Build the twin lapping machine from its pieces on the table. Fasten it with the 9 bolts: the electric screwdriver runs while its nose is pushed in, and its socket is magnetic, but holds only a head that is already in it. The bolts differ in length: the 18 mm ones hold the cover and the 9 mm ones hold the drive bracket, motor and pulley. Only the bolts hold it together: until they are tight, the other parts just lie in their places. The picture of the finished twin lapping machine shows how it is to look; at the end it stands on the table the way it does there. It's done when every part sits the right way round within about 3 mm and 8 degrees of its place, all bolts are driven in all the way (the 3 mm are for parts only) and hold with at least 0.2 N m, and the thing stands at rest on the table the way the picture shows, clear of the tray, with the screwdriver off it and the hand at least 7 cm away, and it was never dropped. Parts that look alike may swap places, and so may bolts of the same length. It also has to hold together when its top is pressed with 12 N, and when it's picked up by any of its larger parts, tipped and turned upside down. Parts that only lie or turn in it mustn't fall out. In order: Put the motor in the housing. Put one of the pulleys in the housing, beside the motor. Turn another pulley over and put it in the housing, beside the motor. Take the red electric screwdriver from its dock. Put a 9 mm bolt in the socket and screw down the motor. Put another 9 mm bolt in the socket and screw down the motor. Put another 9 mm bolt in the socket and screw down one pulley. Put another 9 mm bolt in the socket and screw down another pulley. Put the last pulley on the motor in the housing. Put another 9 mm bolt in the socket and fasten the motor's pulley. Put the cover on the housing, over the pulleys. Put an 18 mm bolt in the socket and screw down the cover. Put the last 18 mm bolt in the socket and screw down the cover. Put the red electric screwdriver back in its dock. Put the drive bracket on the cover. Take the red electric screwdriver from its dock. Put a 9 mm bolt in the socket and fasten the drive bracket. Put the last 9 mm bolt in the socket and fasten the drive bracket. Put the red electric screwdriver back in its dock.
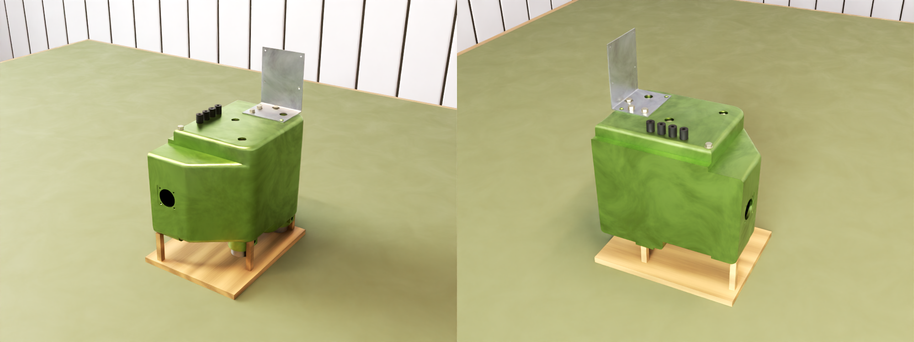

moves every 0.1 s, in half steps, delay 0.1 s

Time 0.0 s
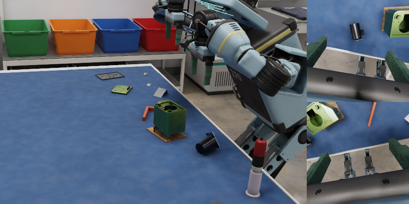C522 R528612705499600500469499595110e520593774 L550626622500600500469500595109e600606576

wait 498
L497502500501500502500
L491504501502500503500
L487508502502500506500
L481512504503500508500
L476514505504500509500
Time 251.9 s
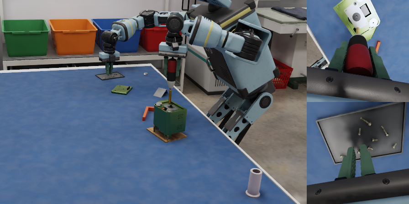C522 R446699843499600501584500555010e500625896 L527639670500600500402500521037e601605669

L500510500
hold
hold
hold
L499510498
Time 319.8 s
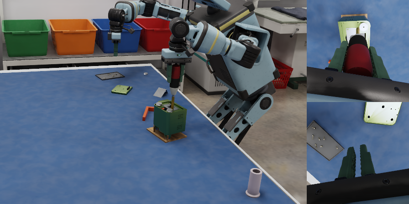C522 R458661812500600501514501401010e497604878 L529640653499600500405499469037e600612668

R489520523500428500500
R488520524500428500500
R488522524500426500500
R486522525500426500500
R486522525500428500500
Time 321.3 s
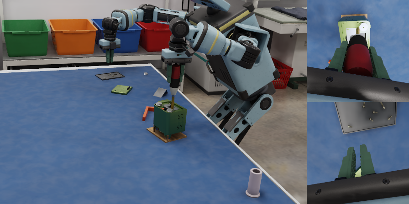C522 R448677833499600501582500557010e498616891 L529640653499600500405499469037e600613668

R487522527500428500500
R487518527500428500500
R488520524500426500500
R486520522500426500500
R488518524500428500500
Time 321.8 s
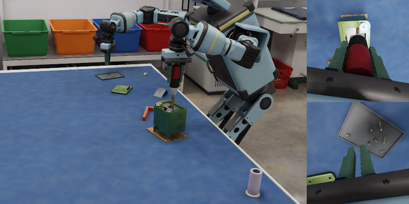C522 R444684841500600501520500598010e498620895 L529640653499600500405499469037e600613668

R489520523500432500500
R490526520500438500500
R492528516500452500500
R494530509501468502500e502506499
R498528504501482502500
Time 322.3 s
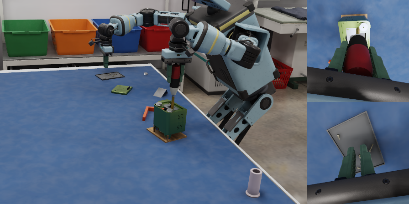C522 R441690847500600500461500592010e499623896 L529640653499600500405499469037e600613668

R498522501500492500500
R500516500 L499514498
L499514498
hold
hold
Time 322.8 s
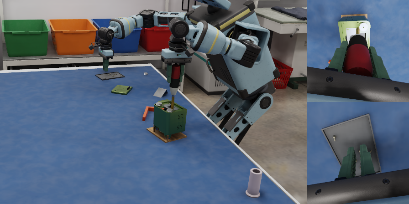C522 R441695847500600500453499588010e499625896 L529640653499600500405499469037e600612668

L500512497
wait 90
R499494498
R500486497
R502476496
R505466489
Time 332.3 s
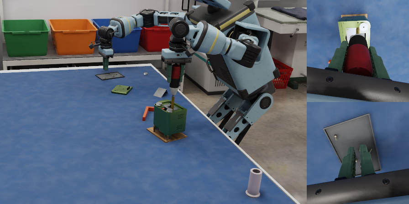C522 R441693847500600500453499588010e499624896 L529640653499600500405499469037e600612668

R508456474
R515452459
R523450444
R531450431
R533446427
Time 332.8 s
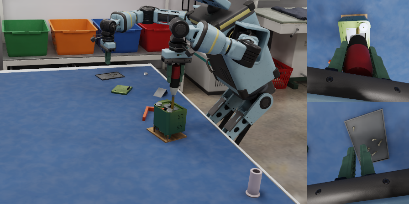C522 R446680837499600500453499588010e498619894 L529640653499600500405499469037e600612668

R535444425
R535444423e493466456
R535446423
R537446424
R533446427
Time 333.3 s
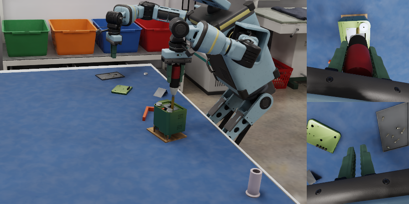C522 R456664816499600501454499589010e496611883 L529640653499600500405499469037e600612668

R528452436
R524464448
R518476463
R508488477
R502496489
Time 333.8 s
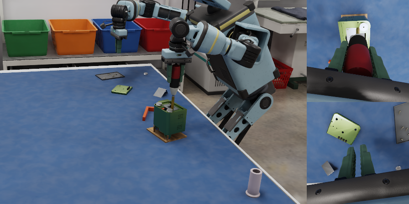C522 R462654802499600500454499589010e496605871 L529640653499600500405499469037e600612668

hold
hold
R500500500
hold
hold
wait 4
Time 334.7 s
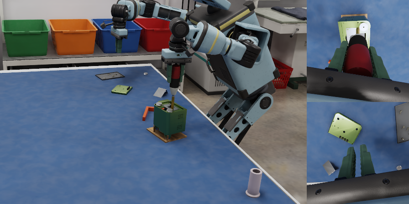C522 R463654801499600500454499589010e496605870 L529640653499600500405499469037e600612668

hold
hold
hold
hold
hold
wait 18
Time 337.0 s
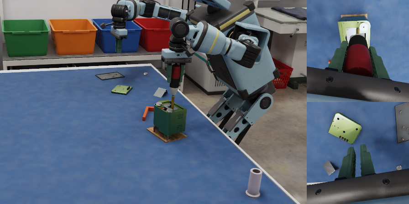C522 R463654801499600500454499589010e496605870 L529640653499600500405499469037e600612668

hold
hold
hold
hold
hold
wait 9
